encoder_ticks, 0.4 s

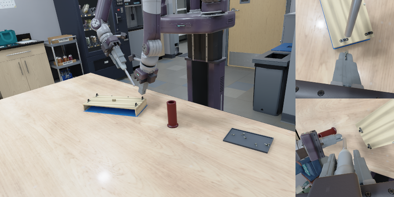R joints 3 22 64 67 60 47 -53, 438 -67 245, 1 64 -77, 0 -77 -64, 35. L joints -5 67 5 101 81 25 15, 434 62 128, 0 -42 -91, -100 0 0, 2. Torso joints 857. Base. Camera 1031 804 487, -59 -70 -39, -73 67 -10
2085,2296,2781,2809,2726,2584,1448,35,1991,2814,2105,3200,2972,2336,2222,2,857,0,0,2048

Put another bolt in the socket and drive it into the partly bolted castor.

2072,2304,2790,2802,2747,2578,1439,0,1974,2813,2106,3198,2982,2332,2228,0,857,0,0,2048
